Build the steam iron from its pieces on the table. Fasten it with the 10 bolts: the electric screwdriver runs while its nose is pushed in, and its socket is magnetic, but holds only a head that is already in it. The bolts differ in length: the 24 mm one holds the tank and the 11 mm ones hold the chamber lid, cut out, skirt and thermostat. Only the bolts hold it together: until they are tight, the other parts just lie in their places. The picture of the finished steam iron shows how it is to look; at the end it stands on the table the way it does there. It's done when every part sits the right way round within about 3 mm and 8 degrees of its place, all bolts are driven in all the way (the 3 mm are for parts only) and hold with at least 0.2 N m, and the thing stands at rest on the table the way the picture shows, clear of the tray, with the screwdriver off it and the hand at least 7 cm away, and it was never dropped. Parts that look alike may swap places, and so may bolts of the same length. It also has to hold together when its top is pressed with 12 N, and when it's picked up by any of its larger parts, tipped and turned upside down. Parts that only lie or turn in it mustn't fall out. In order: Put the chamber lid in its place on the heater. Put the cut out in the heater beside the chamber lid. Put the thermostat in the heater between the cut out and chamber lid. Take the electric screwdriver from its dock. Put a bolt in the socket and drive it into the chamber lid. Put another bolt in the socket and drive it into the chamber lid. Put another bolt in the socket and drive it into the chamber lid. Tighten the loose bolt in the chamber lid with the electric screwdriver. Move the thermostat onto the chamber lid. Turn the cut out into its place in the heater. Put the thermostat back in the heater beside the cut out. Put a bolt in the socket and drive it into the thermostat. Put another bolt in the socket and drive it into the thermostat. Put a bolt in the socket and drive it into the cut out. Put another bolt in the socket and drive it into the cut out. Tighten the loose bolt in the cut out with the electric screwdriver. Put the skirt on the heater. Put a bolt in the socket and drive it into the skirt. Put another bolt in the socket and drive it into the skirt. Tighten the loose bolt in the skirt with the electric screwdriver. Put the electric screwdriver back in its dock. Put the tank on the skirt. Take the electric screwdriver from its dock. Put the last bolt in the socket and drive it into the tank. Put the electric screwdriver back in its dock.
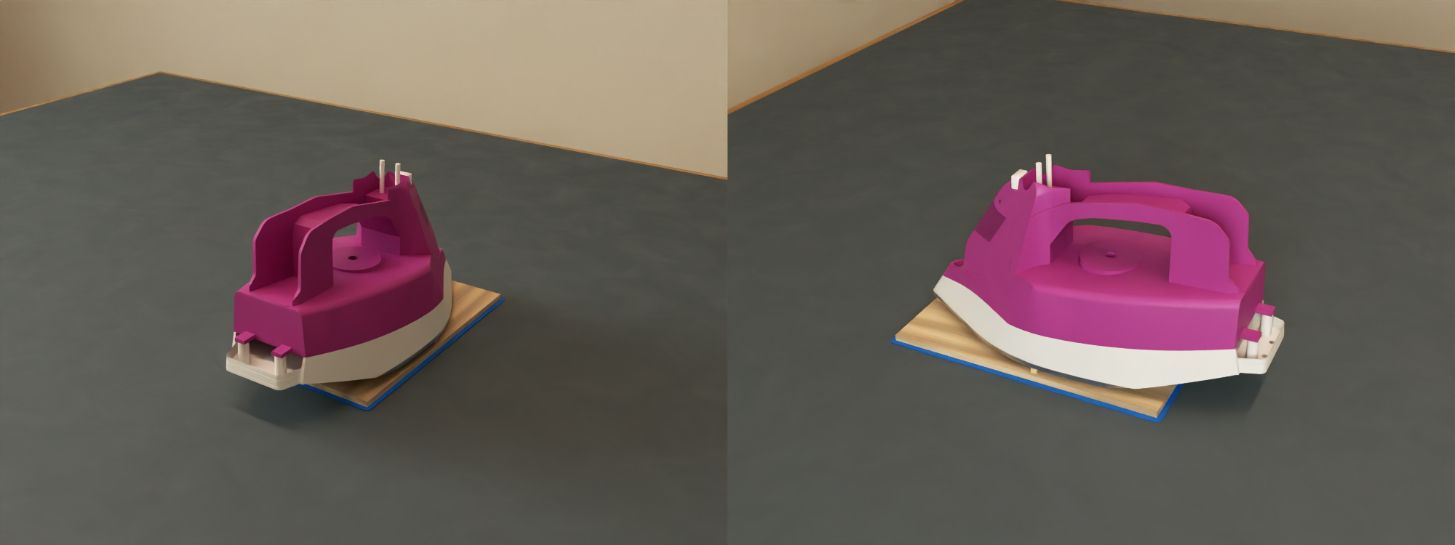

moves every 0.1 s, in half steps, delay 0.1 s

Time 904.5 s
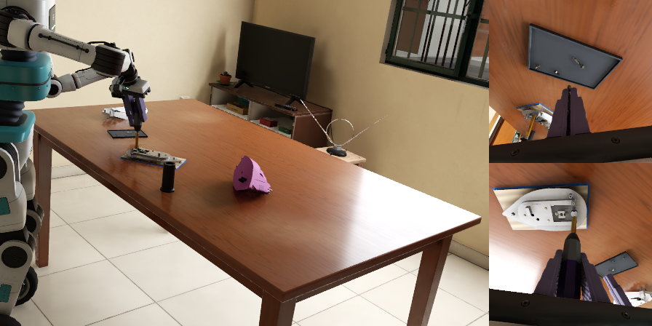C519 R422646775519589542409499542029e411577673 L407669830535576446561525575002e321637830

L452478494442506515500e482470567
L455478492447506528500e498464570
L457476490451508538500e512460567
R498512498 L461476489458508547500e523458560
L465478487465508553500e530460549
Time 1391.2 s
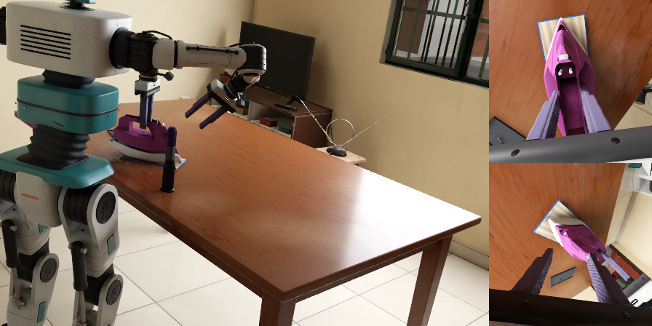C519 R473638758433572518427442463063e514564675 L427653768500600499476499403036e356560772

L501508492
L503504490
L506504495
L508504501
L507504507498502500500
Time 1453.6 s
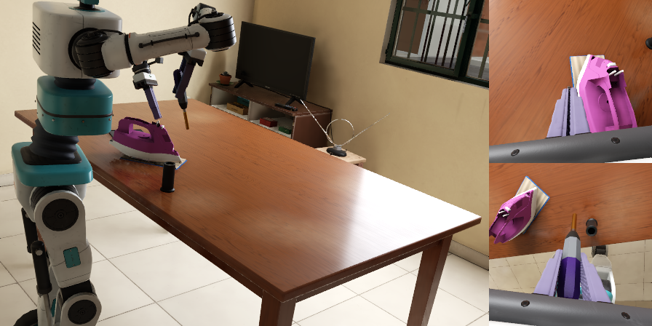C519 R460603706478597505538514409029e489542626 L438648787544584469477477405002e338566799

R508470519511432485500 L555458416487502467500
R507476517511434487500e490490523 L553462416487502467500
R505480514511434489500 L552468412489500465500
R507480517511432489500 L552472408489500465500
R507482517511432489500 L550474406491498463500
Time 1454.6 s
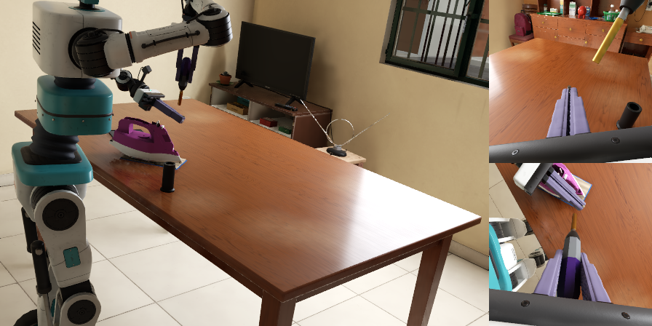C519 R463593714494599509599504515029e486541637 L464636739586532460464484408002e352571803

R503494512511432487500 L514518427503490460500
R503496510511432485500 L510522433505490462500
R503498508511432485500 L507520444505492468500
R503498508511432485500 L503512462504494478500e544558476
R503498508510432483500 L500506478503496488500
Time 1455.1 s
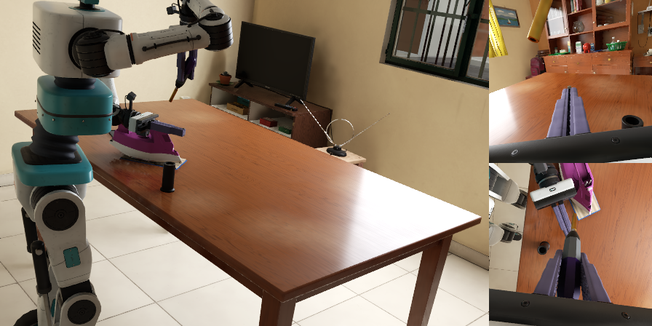C519 R464592717500599517569488571029e487543637 L468641721595503468468498405002e374593798

R503498508508434481500e503504492
R503500510508436479500
R503504508508436479500
R503504508508436479500 L500502500
R503502508506436476500
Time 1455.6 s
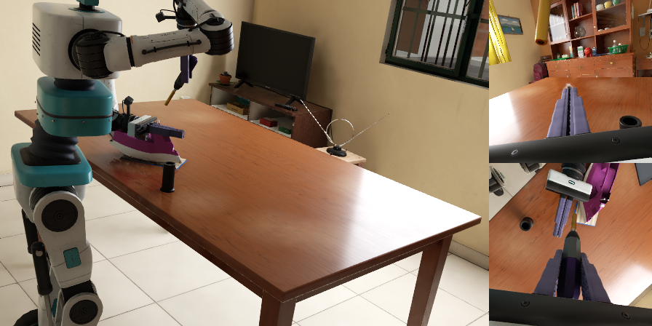C519 R465593719505596526511473596029e488546635 L468641719595500469469500405002e377597796

R501502506504436474500
R501504506504436472500
R503504506503436470500
R503504506501436468500
R501506506501438468500
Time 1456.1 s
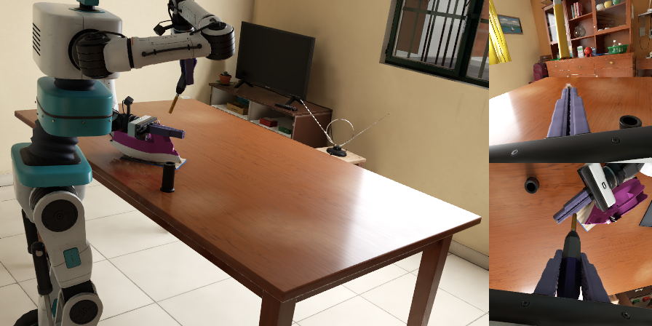C519 R467594721512593535448476582029e490548632 L468642719595500469469500405002e377597796

R501508506499440468500
R504510504499446470500
R504512504498458476500
R502514502500472482500
R500512502499484490500
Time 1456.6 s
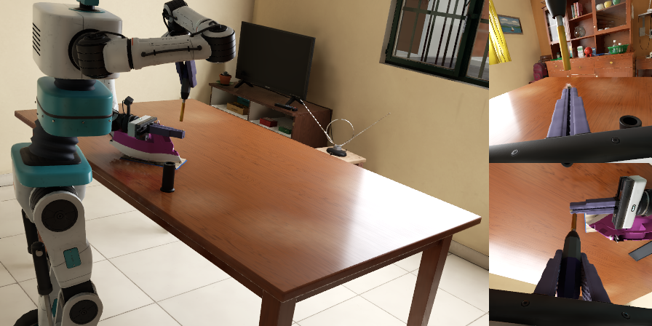C519 R468597722518589541412496547029e490550630 L468642719595500469469500405002e377597796

R500508500
R500502500500498500500
hold
hold
hold
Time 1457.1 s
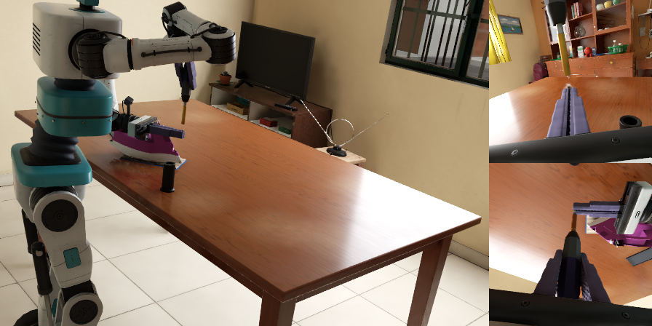C519 R468599723518589542409499542029e491551629 L468642719595500469469500405002e377597796

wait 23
L500500500500500500509
L500494500
L500486498
L500480498
L500480500
L500484500500500500509
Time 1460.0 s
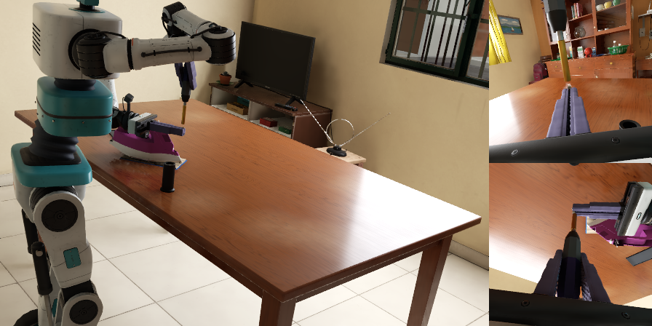C519 R468599723518589542409499542029e491551629 L468639719595501469469500405002e377596796

L500486500500500500509
L500488500500500498509
L500492500
L500490500500500498509
L500488500
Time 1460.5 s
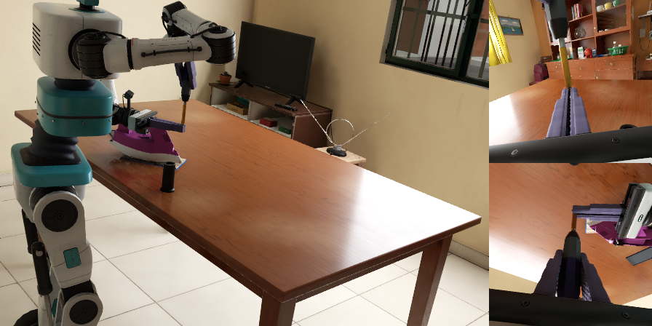C519 R468599723518589542409499542029e491551629 L468636719595501469469500405003e376595797

L500488500500500498509
L502488500
hold
hold
hold
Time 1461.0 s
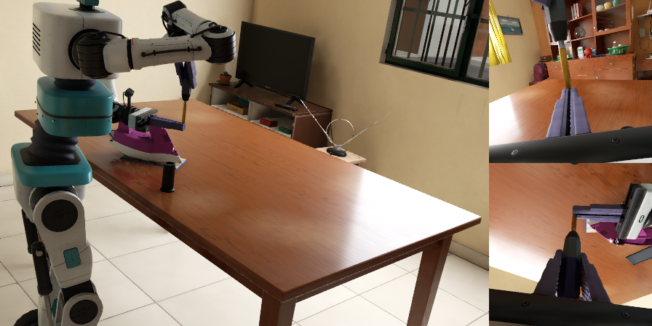C519 R468598723519588543409499542029e491551629 L468635719595501469469501405003e375594797

R498508498498500500500 L498496502
hold
hold
hold
L500494500
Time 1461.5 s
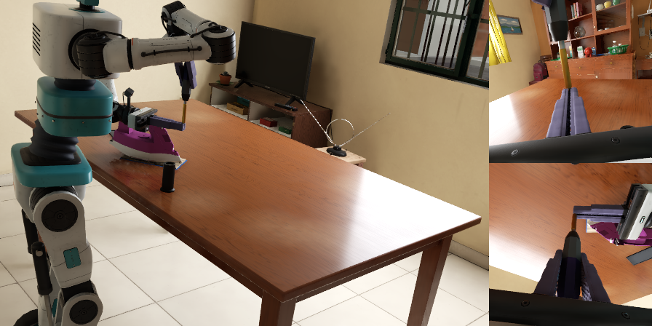C519 R468598723519588543409499542029e491550629 L467635719595501469469501405003e375593798

R498506498
hold
R498506498500500502490
R498506498500500502490
R498506500498500500490
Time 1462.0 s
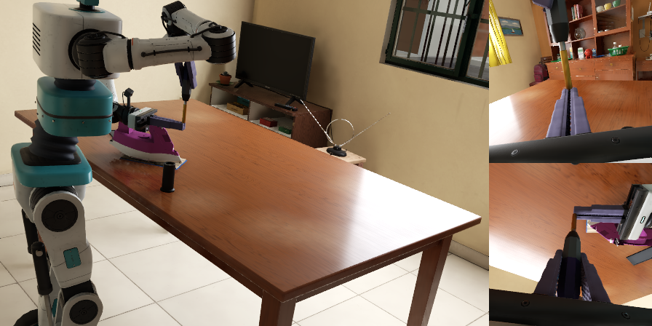C519 R468598723519588543409499542029e491551629 L467634719595500469469501405003e375594798

R498504500498500500500
R498504500
hold
L500498500500500500490
hold
L500496500
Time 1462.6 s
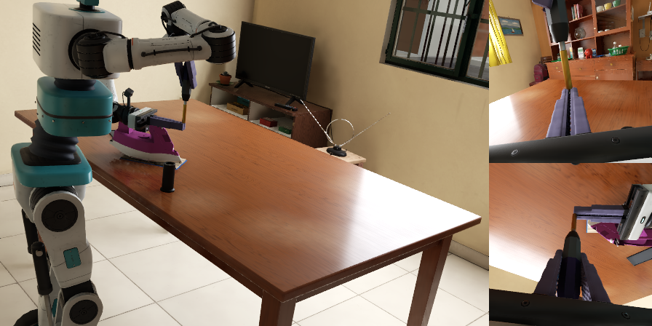C519 R468598723519588543409500542029e490550630 L467634719595501469469501405003e375593798

L500494500
L502490500
L502490500
L500490500
hold
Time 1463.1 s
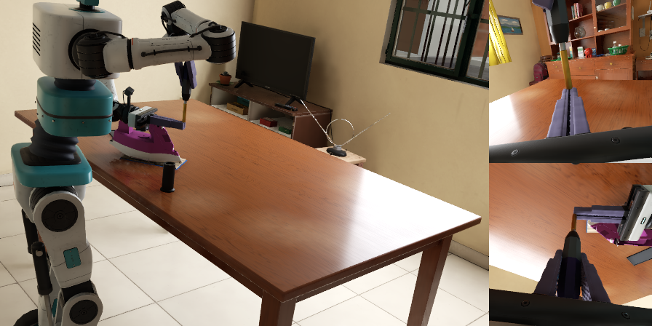C519 R468598723520588543409500542029e490550630 L467634720595502469469500405001e374593798

L500494502
L498494502
hold
hold
L500496500
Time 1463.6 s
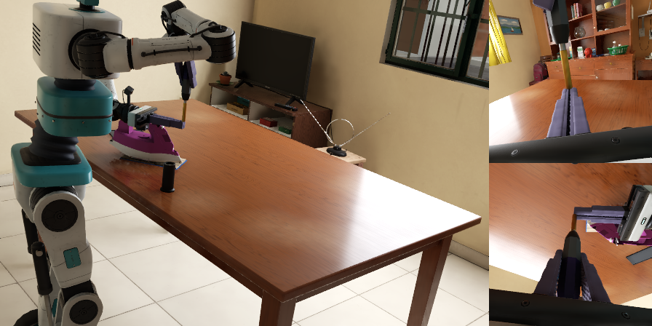C519 R468598723519588543409499542029e490550629 L467633720595502469469501405002e374592798

L498502498
L498508496
L498508496498500498500
hold
hold
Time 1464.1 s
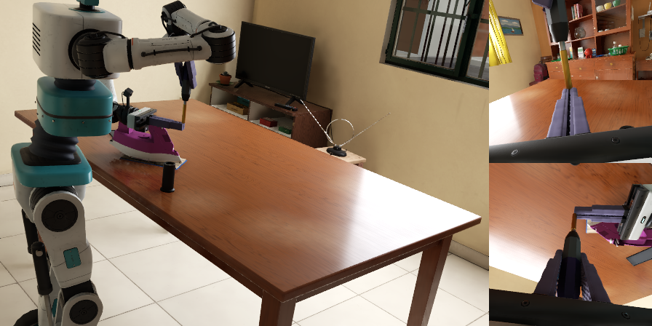C519 R468598723519589542409499542029e490550630 L467635719595501469469500405002e374594797

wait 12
L500498500500500498514
L500498500500500498509
hold
hold
hold
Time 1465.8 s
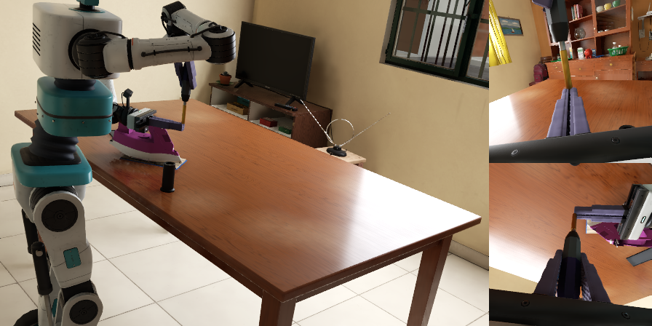C519 R468599723519589542409499542029e491551630 L467635719595500469469500405012e374594797

hold
R500498500
hold
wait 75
R500496500 L498500500500500502505
R500492500 L494502501
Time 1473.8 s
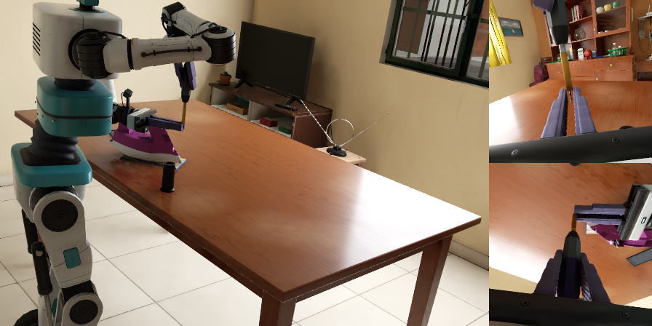C519 R468599723519589542409499542029e491551630 L467635719595500469469500405011e374594797

R500484500 L488504503500500500519
R498476500 L481504508502500500500
R498468500 L478504518504500502509e481482508
R500470502 L481500532508502505500
R499478506 L488496547511504509500
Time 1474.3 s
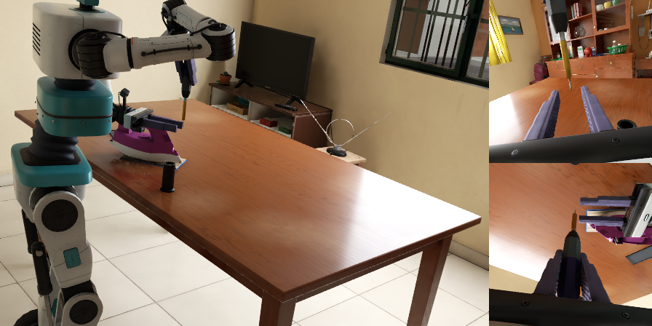C519 R467595723519589542409499542029e490548630 L463636721595502469469501405039e371592799

R497496516500496500500 L501488560517506515500
R493512530500494500500 L512480571523508518500
R490528543500492500500 L515478580524510520500
R487536555500490500500 L513480583524508522506
R487536553500490500500 L510482571520508522500
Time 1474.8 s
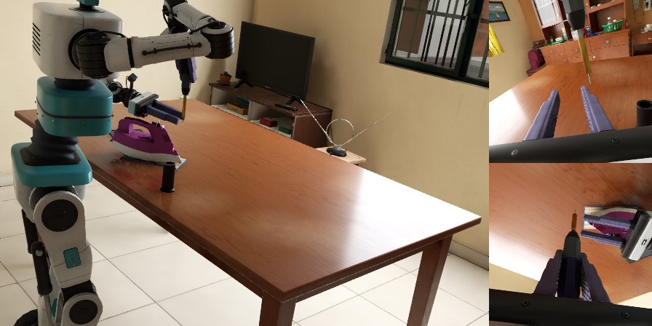C519 R466595729517589543408499538029e489549635 L464632739591521465462513408039e354575803

R490530545502490500500 L507486557516508519500
R493528540502492498500 L505488553517506517500
R491524533500494500500 L504488545513504513497e490472499
R492516527500494500500 L503490534509504511500e502468500
R494512522 L502494528507504511500e506468503
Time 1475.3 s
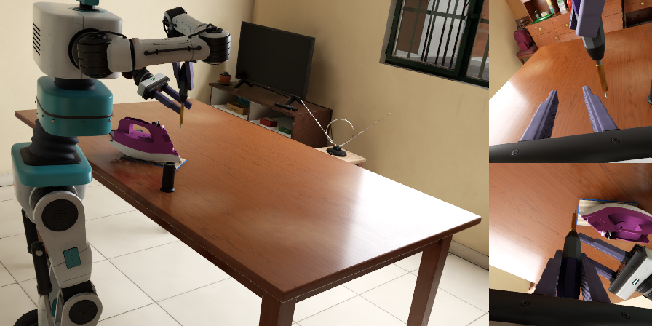C519 R464604741514589544405500531029e487553645 L466628755584541464454520414045e345566801

R494514520500496500500 L500496526507504511500
R496512522502496500500 L500494528507504511500
R494514522502496500500 L499494530507504511500
R493524536500494500500 L500492548511508517500
R489536557500490500500 L496490574516514529500
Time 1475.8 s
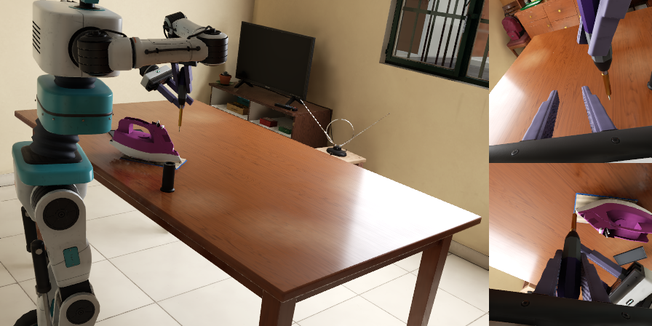C519 R463608748512588545404499527029e485556650 L466626763578552464448521417042e345561801

R486544565500488500500 L491488586517520538504e534484507
R485546559502490500500 L487490583513522539500
R488546543502492500500 L484492573509524539500e564482508
R490546527 L480490565507524537500
R495542514502498500500 L482492549505520531504
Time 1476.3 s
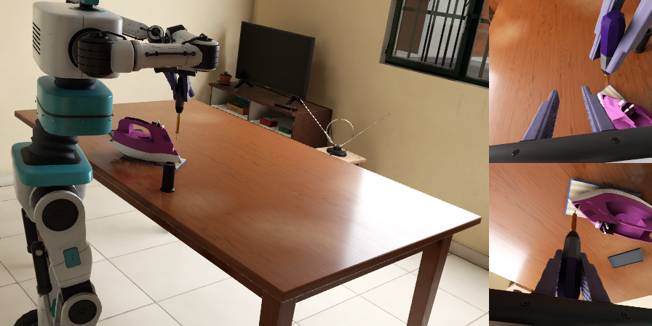C519 R459621762508589546402499518029e479564661 L463624784550577460429511431042e355557803

R498534504 L487494531504514520497
R500526498 L493500515503508512500
R498516498
R500508500
hold
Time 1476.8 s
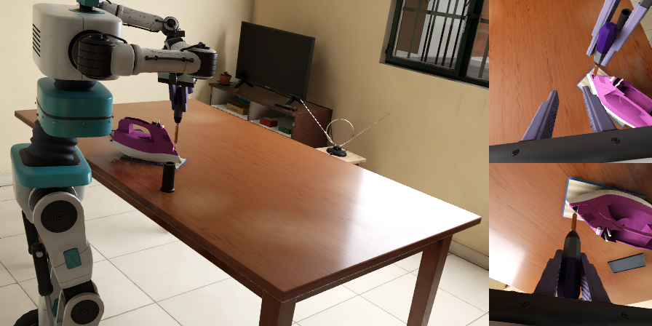C519 R459630764507588547402499517029e478569662 L459622792532585458420499439043e365553803

hold
hold
hold
hold
hold
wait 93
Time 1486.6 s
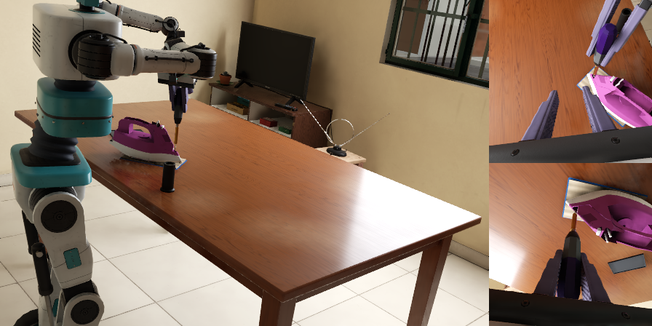C519 R459630764507588547402499517029e478569662 L459622792532585458421499439043e365553803

hold
hold
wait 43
R498500498
R498506498
R500510498
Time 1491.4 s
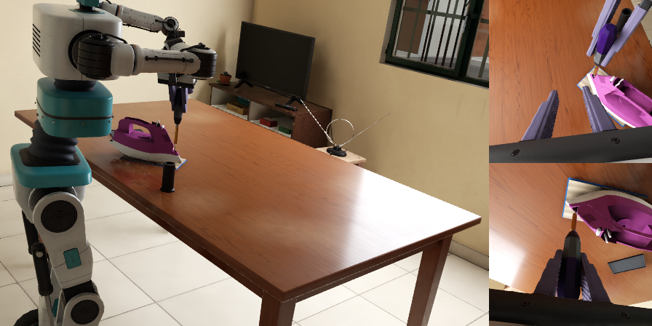C519 R459630764507588547402499517029e478569662 L459622792532585458421499439043e365553803

R500512498
R498510498
R498506498
hold
R500500500
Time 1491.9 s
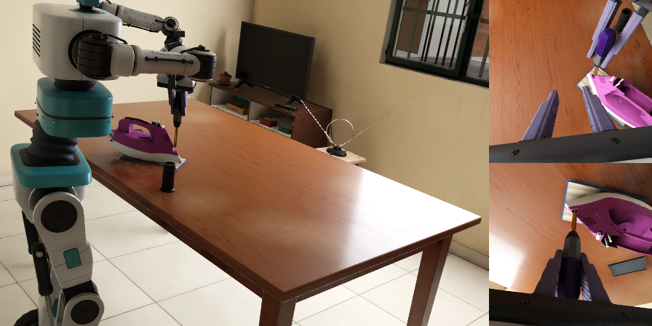C519 R458633764507588547402499517029e478570662 L459622792532585458421499439043e365553803

R500500500
hold
R500500500
R500502500
R500504500
R498504498
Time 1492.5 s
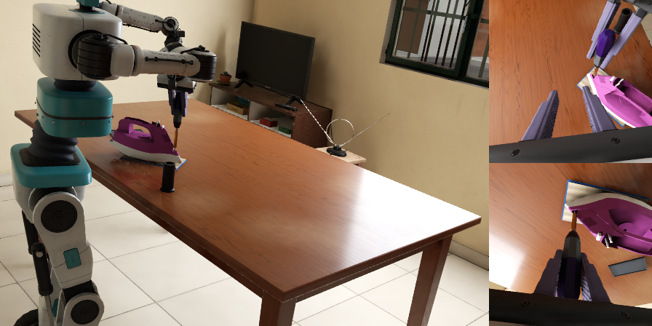C519 R459634764507588547402499517029e478571662 L459622792532585458421499439043e365553803

R500502498
R500502500
hold
R500500500
hold
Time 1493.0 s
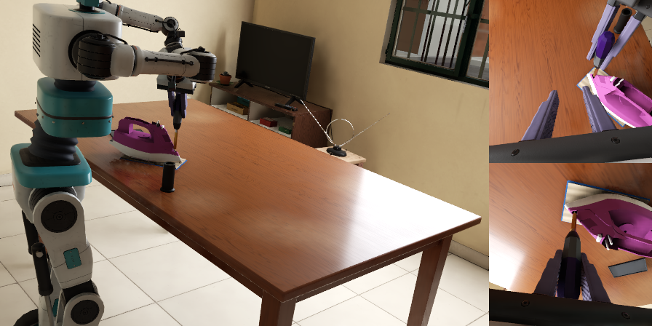C519 R458635764507588547402499517029e478571662 L459622792532585458421499439043e365553803

hold
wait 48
R500502500
R500506500
R500510498
R500510498
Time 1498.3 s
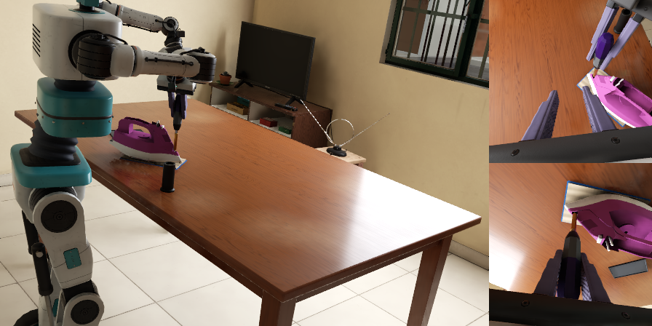C519 R459636764507588547402499517029e478572662 L459622792532585458421499439043e365553803

R500512496
R500510496
R501512494
R500516496
hold
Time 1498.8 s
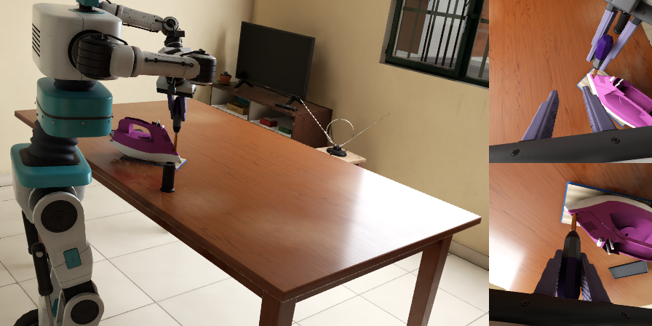C519 R458638763507588548402499517029e479573661 L459622792532585458421500439043e365553803

R500512496
hold
hold
R500512496
hold
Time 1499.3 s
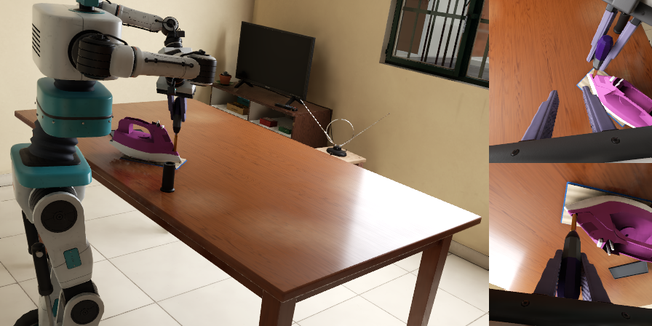C519 R458638763507587548402498517029e479573661 L459622792532585458421500439043e365553803

hold
R502512498496500500500
hold
R502512496
hold
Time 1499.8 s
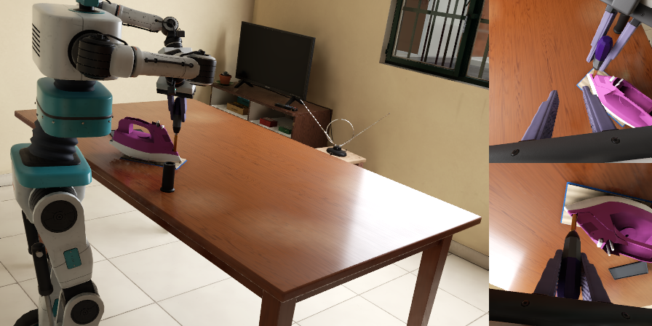C519 R458639764507588547401499517029e479573661 L459622792532585458421500439043e365553803

R502514496
hold
hold
hold
hold
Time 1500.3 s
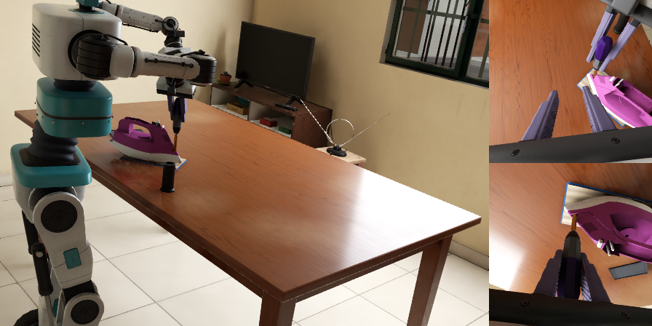C519 R458639763507588548402499517029e479574661 L459622792532585458421500439043e365553803

hold
hold
hold
hold
hold
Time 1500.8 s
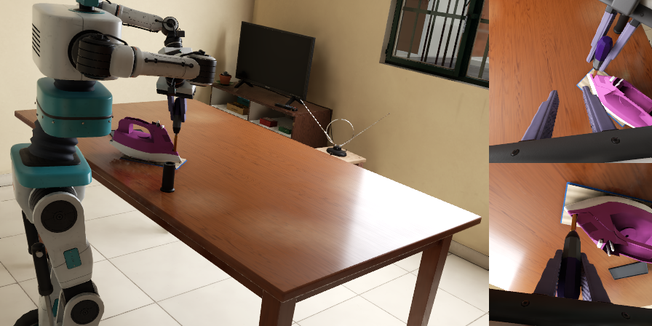C519 R458639763507588548401499517029e479574661 L459622792532585458421500439043e365553803

R502512498
hold
R500512496
hold
hold
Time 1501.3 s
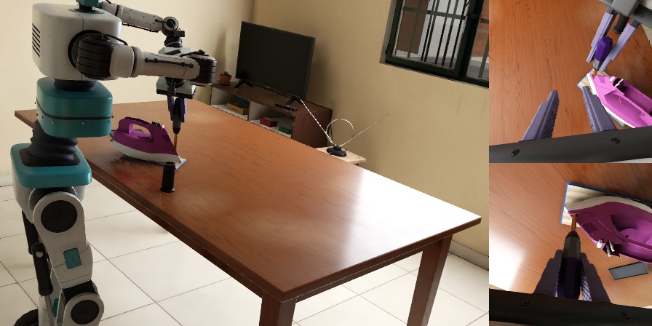C519 R458639763507588548402499517029e478574661 L459622792532585458421500439043e365553803

hold
hold
R502512496
hold
hold
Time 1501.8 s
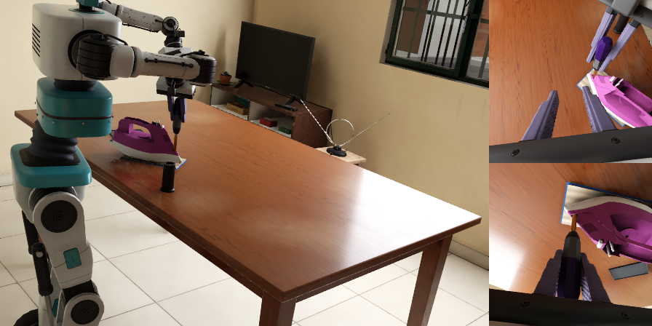C519 R458639764507588548401499517029e478574661 L459622792532585458421500439043e365553803

hold
R500512498
hold
R502512496
hold
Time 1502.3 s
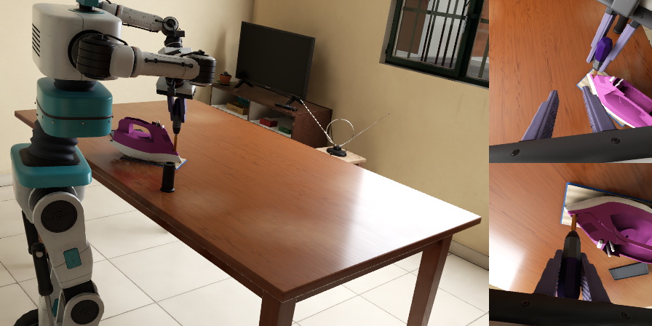C519 R458639764507588547401499517029e478574662 L459622792532585458421500439043e365553803

R502512496
hold
hold
hold
hold
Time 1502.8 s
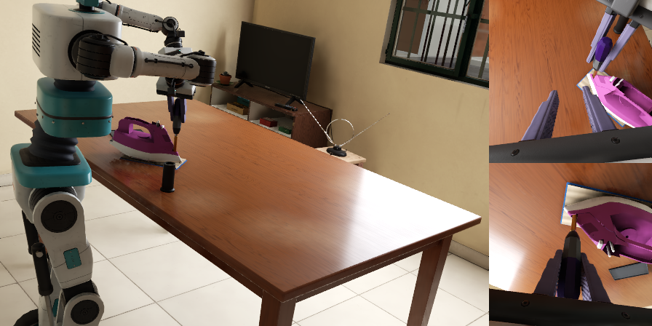C519 R458640764507588548402499517029e478574661 L459622792532585458421500439043e365553803

R502512496
hold
R502512496
hold
R502512496
